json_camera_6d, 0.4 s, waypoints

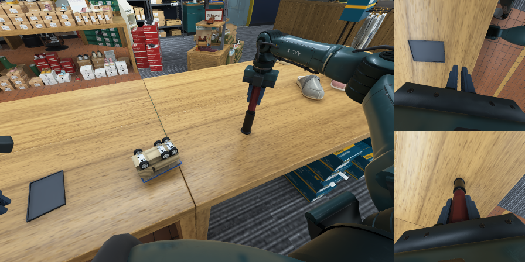R 226 -124 657, 0 75 66, 89 30 -34, 29. L -406 154 341, 0 74 67, 39 62 -69, 9. Base. Head -23 42. Camera 515, 0 -74 -67
{"right": {"position": [0.226, -0.124, 0.657], "rotation": [0.458, -0.590, 0.665, 0.889, 0.304, -0.343], "gripper": 0.029}, "left": {"position": [-0.406, 0.154, 0.341], "rotation": [0.923, -0.258, 0.286, 0.385, 0.617, -0.686], "gripper": 0.009}, "base": [0.000, 0.000, 0.000], "head": [-0.396, 0.734]}

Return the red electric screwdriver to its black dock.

{"right": {"position": [0.226, -0.123, 0.656], "rotation": [0.457, -0.592, 0.664, 0.889, 0.302, -0.344], "gripper": 0.048}, "left": {"position": [-0.406, 0.154, 0.341], "rotation": [0.923, -0.258, 0.286, 0.385, 0.617, -0.686], "gripper": 0.010}, "base": [0.000, 0.000, 0.000], "head": [-0.395, 0.734]}
